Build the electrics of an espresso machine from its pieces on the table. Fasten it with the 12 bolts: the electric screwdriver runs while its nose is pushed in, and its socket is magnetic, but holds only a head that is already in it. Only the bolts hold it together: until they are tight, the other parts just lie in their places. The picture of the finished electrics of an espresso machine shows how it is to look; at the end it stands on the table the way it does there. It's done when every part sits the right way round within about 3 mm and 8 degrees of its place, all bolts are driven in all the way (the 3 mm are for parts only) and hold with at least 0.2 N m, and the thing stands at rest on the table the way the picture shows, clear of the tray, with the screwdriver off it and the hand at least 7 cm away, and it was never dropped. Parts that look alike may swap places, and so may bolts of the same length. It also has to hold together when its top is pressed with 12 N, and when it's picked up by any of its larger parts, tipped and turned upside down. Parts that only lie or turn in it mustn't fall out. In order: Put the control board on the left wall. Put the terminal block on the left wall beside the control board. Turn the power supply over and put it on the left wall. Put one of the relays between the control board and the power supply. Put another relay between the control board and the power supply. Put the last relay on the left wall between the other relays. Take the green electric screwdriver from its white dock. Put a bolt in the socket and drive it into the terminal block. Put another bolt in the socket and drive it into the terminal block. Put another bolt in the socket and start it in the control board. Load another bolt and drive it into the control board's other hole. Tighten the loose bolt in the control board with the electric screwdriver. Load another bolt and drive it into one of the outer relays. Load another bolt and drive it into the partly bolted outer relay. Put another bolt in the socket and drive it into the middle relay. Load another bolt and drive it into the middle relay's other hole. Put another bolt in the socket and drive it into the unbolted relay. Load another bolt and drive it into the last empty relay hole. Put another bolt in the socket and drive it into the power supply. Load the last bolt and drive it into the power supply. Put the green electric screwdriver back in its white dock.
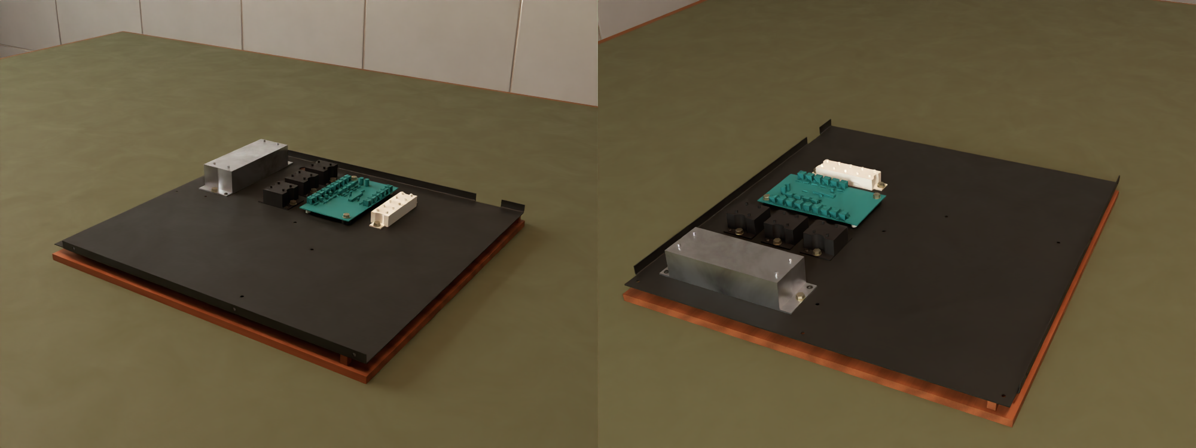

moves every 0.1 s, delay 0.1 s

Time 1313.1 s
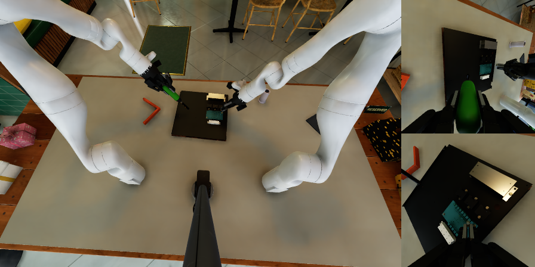C565 R531688377448584511572537559002e601550345 L464660384557582490582443494031e406539338

R450505503517478503500
R449504502518479503500
R451505503517480503500
R454506503516482503500e496541532
R462505502513485502500
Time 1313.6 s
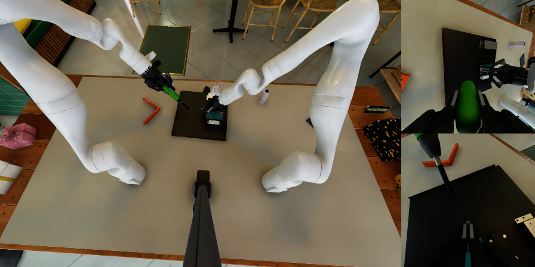C565 R504691378439578513539515591002e604568363 L464660384557582490582443494031e406539338

R473504502509490502500
R484503502505495501500
hold
hold
hold
